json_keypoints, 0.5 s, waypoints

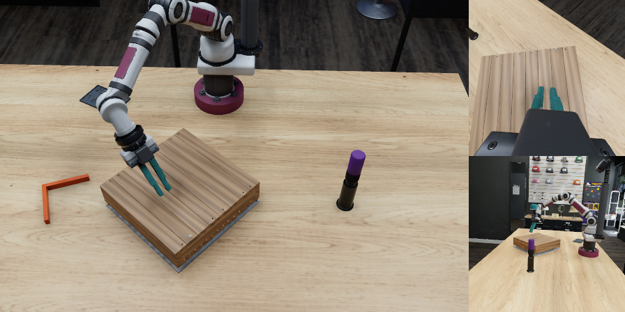R 516 -101 147, 28 42 -87, 65 -74 -15, 12. Camera 1241 123 1080, -67 -4 -74, -5 100 -1
{"arm": {"points": [482.5, -151.4, 250.5, 505.2, -89.3, 149.1, 526.2, -113.3, 144.2]}}

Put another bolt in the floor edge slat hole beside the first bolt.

{"arm": {"points": [388.3, -215.8, 250.0, 385.2, -161.4, 141.6, 399.8, -191.8, 131.7]}}
